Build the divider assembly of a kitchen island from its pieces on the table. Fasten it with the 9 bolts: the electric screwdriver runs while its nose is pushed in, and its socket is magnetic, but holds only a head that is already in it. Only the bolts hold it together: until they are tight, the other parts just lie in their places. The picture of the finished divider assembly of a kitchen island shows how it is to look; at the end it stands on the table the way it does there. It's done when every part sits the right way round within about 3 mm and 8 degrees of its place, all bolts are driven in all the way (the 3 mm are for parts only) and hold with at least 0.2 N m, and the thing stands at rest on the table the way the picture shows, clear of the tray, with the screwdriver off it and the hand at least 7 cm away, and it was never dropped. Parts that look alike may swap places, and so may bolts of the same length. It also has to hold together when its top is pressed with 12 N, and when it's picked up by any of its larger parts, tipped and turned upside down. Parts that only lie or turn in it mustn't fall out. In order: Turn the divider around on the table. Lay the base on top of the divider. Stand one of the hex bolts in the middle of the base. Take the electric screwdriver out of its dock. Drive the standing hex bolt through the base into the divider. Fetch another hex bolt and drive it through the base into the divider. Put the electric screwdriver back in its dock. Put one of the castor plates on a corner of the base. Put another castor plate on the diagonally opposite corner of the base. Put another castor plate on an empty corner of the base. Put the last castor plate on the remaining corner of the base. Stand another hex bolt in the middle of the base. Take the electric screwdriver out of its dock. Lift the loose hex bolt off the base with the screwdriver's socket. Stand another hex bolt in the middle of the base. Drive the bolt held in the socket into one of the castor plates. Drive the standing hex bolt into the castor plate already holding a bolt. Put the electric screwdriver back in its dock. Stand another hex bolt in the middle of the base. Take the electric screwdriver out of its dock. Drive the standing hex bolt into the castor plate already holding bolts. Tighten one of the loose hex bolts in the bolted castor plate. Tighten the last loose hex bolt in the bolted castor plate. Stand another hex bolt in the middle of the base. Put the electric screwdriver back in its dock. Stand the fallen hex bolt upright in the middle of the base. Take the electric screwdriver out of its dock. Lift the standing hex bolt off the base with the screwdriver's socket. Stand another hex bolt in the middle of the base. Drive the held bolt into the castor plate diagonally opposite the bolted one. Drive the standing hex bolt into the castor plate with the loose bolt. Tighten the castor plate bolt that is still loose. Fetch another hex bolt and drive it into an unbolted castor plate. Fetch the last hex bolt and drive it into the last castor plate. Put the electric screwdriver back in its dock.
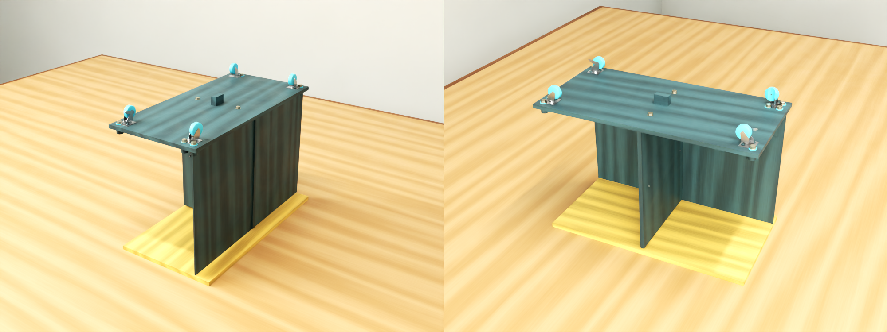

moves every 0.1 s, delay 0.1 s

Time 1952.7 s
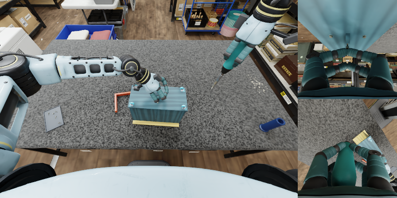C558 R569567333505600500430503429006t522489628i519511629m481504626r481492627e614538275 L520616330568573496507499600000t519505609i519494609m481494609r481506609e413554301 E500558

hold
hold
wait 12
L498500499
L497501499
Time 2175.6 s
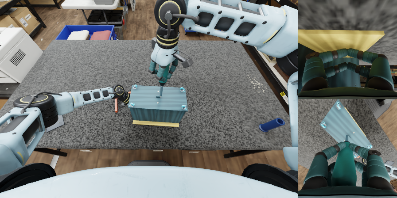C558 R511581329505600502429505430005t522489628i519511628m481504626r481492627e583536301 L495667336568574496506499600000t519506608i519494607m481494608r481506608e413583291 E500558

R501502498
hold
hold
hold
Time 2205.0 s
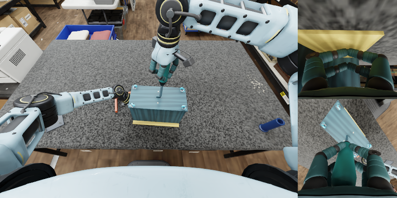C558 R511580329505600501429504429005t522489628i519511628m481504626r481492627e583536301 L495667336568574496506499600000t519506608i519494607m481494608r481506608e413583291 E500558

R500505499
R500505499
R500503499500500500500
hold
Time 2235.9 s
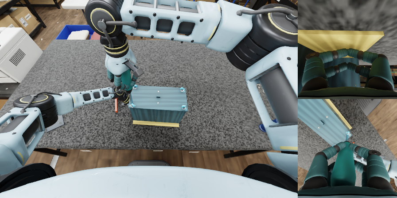C558 R478581319504600501429504429005t522489628i519511628m481504626r481492627e554533305 L495667336568574496506500600000t519506608i519494607m481494608r481506608e413583291 E500558

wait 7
R501499499
R500499499
R499499500
hold
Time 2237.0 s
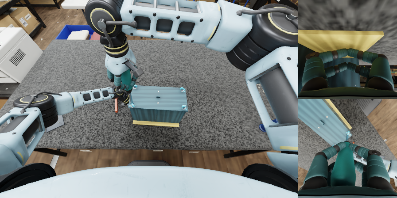C558 R478581319504600501429504429005t522489628i519511628m481504626r481492627e554533305 L495667336568574496506500600000t519506608i519494607m481494608r481506608e413583291 E500558

R499499500
hold
R499499500
hold
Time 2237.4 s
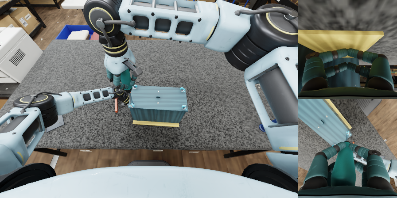C558 R477581320504600501429504429005t522489628i519511628m481504626r481492627e553533305 L495667336568574496506500600000t519506608i519494607m481494608r481506608e413583291 E500558

R499499499
R499499499
R499499499
R499499500
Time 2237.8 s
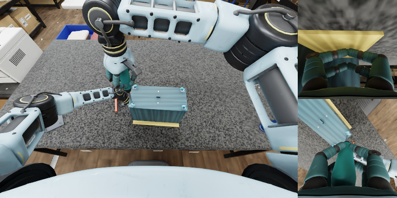C558 R476581320504600501429504429005t522489628i519511628m481504626r481492627e553533305 L495667336568574496506500600000t519506608i519494607m481494608r481506608e413583291 E500558

R499499500
R499498500
R499498499
hold
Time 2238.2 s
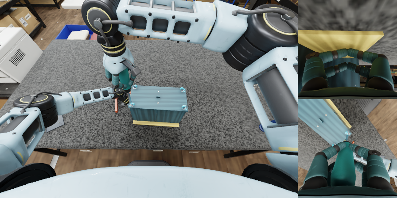C558 R476581320504600501429504429005t522489628i519511628m481504626r481492627e552533304 L496667336568574496506500600000t519506608i519494607m481494608r481506608e413583290 E500558

hold
hold
hold
R502499499
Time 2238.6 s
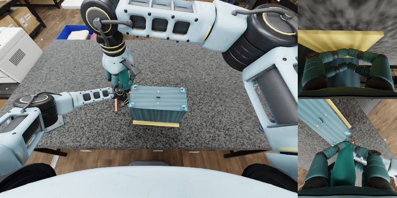C558 R476581320504600501429504429005t522489628i519511628m481504626r481492627e552533304 L495667336568574496506500600000t519506608i519494607m481494608r481506608e413583291 E500558

R503499499
hold
hold
hold
hold
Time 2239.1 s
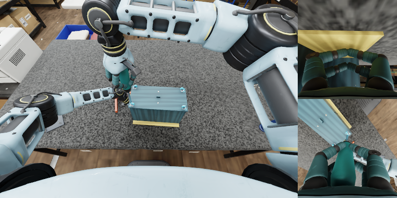C558 R476581320504600501429504429005t522489628i519511628m481504626r481492627e552533305 L495667336568574496506500600000t519506608i519494607m481494608r481506608e413583291 E500558

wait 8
R501499498
hold
hold
hold
hold
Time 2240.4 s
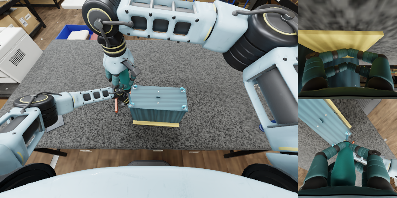C558 R476581320504600501429504429005t522489628i519511628m481504626r481492627e552533305 L495667336568574496506500600000t519506608i519494607m481494608r481506608e413583291 E500558

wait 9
R501499499
hold
R501500498
R501500498
hold
hold
hold
hold
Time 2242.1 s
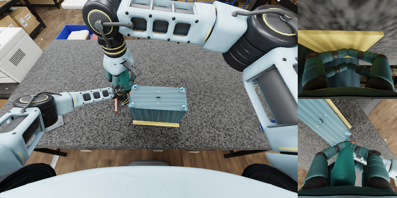C558 R476582320504600501429504429005t522489628i519511628m481504626r481492627e552534305 L495667336568574496506500600000t519506608i519494607m481494608r481506608e413583291 E500558

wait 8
R501499498
R501500499
R501501499
hold
hold
hold
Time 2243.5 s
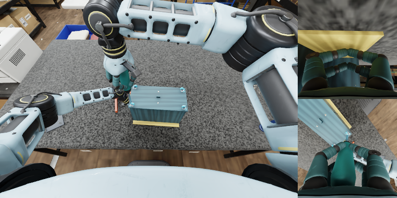C558 R476582320504600501429504429005t522489628i519511628m481504626r481492627e552534305 L495667336568574496506500600000t519506608i519494607m481494608r481506608e413583291 E500558

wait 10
R501499498
hold
hold
hold
hold
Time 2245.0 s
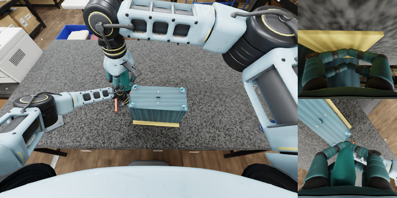C558 R476582320504600501429504429005t522489628i519511628m481504626r481492627e552534305 L495667336568574496506500600000t519506608i519494607m481494608r481506608e413583291 E500558

hold
hold
hold
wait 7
R501500499
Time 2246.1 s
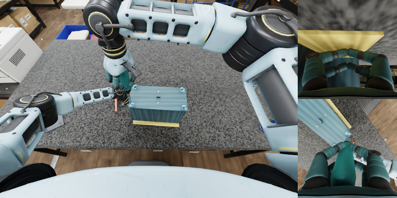C558 R476582320504600501429504429005t522489628i519511628m481504626r481492627e552534305 L495667336568574496506500600000t519506608i519494607m481494608r481506608e413583291 E500558

hold
hold
hold
hold
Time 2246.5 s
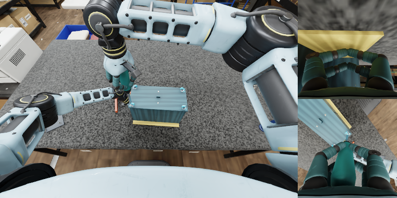C558 R476582320504600501429504429005t522489628i519511628m481504626r481492627e552534305 L495667336568574496506500600000t519506608i519494607m481494608r481506608e413583291 E500558

hold
hold
hold
hold
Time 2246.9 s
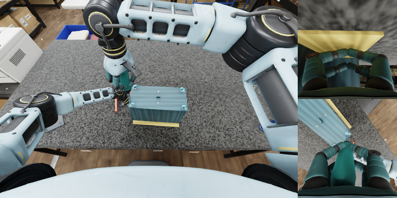C558 R476582320504600501429504429005t522489628i519511628m481504626r481492627e552534305 L495667336568574496506500600000t519506608i519494607m481494608r481506608e413583291 E500558

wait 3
L501501499
L501503499
L501505499
L500506499
L500507499
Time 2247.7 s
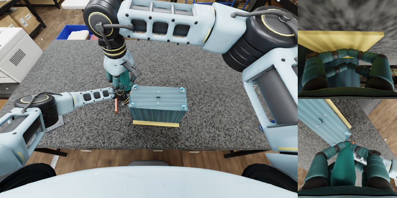C558 R476582320504600501429504429005t522489628i519511628m481504626r481492627e552534305 L496667337568574496506499600000t519506607i519494607m481494608r481506608e413583291 E500558

hold
hold
L499506498
hold
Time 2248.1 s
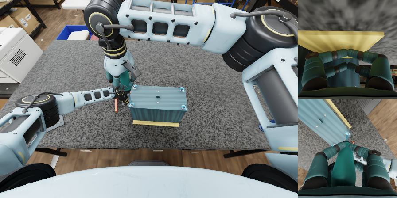C558 R476582321504600502429504429005t522489628i519511628m481504626r481492627e552534306 L496667337567574497506499600000t519506606i519494606m481494608r481506608e414583292 E500558

L499505498
hold
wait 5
Le502509495
hold
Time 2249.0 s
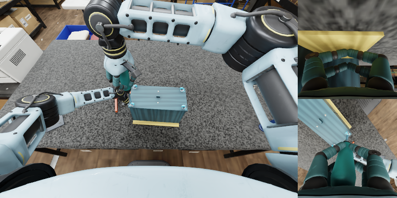C558 R476582321504600502429504429005t522489628i519511628m481504626r481492627e552534305 L496667337567574497506499600000t519506606i519494606m481494608r481506608e414583292 E500558

R501501499
R501503499
R501504500
R501505500
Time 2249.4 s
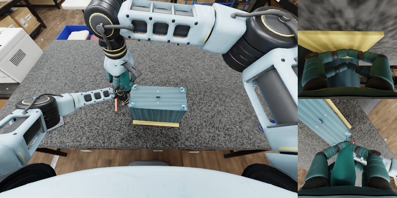C558 R476583321504600502429504429005t522489628i519511628m481504626r481492627e552534306 L496667337567574497506499600000t519506606i519494606m481494608r481506608e413584291 E500558

R500505500
R500504500
hold
hold
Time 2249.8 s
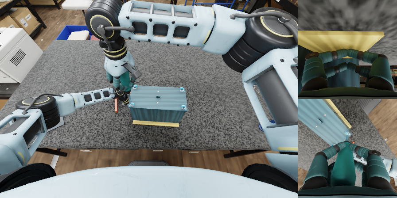C558 R476583321504600502429504429005t522489628i519511628m481504626r481492627e552535306 L495667337567574497506499600000t519506606i519494606m481494608r481506608e413584291 E500558

hold
hold
hold
hold
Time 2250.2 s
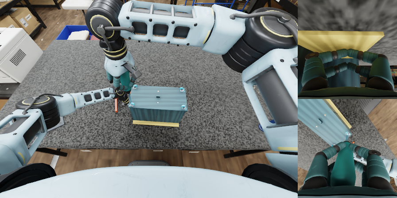C558 R476583321504600502429504429005t522489628i519511628m481504626r481492627e552535306 L496667337567574497506499600000t519506606i519494606m481494608r481506608e413584291 E500558

hold
hold
R500501500
R500499500
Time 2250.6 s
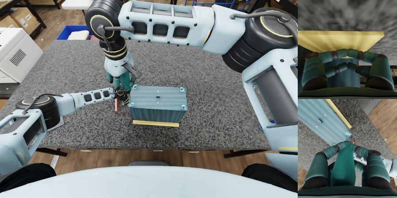C558 R476583321504600502429504429005t522489628i519511628m481504626r481492627e552535306 L496667337567574497506499600000t519506606i519494606m481494608r481506608e413584291 E500558

hold
hold
hold
hold
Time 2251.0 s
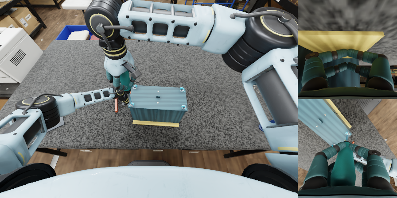C558 R476583321504600502429504429005t522489628i519511628m481504626r481492627e552535306 L496667337567574497506499600000t519506606i519494606m481494608r481506608e413584291 E500558

hold
hold
hold
hold
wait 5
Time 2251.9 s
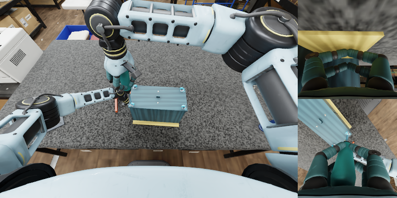C558 R476583321504600502429504429005t522489628i519511628m481504626r481492627e552535306 L496667337567574497506499600000t519506606i519494606m481494608r481506608e413584291 E500558

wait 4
L499506498
R500495500
R500485500
R504475501
R510467502
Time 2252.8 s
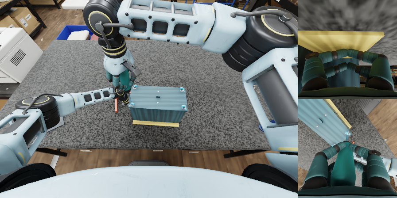C558 R476581321504600501429504429005t522489628i519511628m481504626r481492627e552534305 L496667337567574497506499600000t519506606i519494606m481494608r481506608e413584291 E500558

R523468503
R540471504
R554478506 L495502498
R563485507 L489496499
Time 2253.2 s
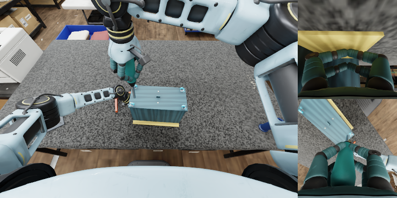C558 R484571322504600502429504429005t522489628i519511628m481504626r481492627e557530305 L496667337567574497506499600000t519506606i519494606m481494608r481506608e414584291 E500558

R567491507 L480492499
R568494507 L473488499
R570495507 L463485499
R571495506 L451483499
